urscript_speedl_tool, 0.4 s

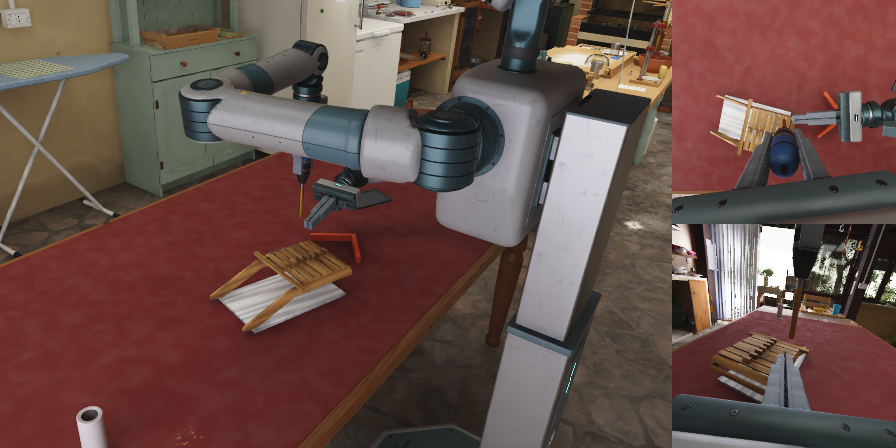R -23 707 1362, -47 22 -85, -87 1 49, 2. L -47 538 1334, -2 100 0, 46 1 89, 36. Camera 1594, 3 46 89, 100 -6 0

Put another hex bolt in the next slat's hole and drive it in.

speedl(in_tool([0.009, 0.001, 0.030, -0.01, 0.03, -0.01]), a=5) # right
rq_move(255) # right
speedl(in_tool([0.000, 0.000, 0.000, 0.00, 0.00, 0.00]), a=5) # left
rq_move(255) # left
